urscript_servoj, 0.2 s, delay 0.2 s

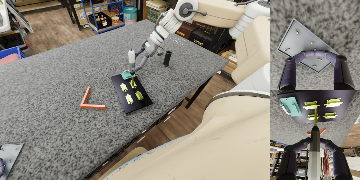R joints 98 69 -91 102 -58 25 -26, 435 -296 180, 23 61 -76, -93 38 2, 20, tips 0 -18 146, 0 18 145. L joints 91 42 -111 85 -68 1 140, 425 348 1, 1 -1 -100, -99 -12 -1, 0, tips 0 7 130, 0 -6 131. Torso joints 441. Base. Head -37 52. Camera 87 -46 543, 49 -37 -79, -60 -80 0
servoj([1.7019, 1.2012, -1.5875, 1.7734, -1.0209, 0.4318, -0.4567]) # right
rq_move(215) # right
set_thumb([0.000, -0.018, 0.146]) # right
set_index([0.000, 0.018, 0.145]) # right
servoj([1.5961, 0.7284, -1.9372, 1.4749, -1.1901, 0.0231, 2.4424]) # left
rq_move(255) # left
set_thumb([0.000, 0.007, 0.130]) # left
set_index([0.000, -0.006, 0.131]) # left
set_torso([0.441])
set_base([0.000, 0.000, 0.0000])
set_head([-0.6460, 0.9069])

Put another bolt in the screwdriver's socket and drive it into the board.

servoj([1.7035, 1.2025, -1.5867, 1.7746, -1.0223, 0.4329, -0.4562]) # right
rq_move(245) # right
set_thumb([0.000, 0.016, 0.126]) # right
set_index([0.000, -0.027, 0.117]) # right
servoj([1.6252, 0.7397, -1.9234, 1.5020, -1.2246, 0.0324, 2.4556]) # left
set_thumb([0.000, -0.002, 0.124]) # left
set_index([0.000, 0.007, 0.122]) # left
set_base([0.000, 0.000, -0.0002])
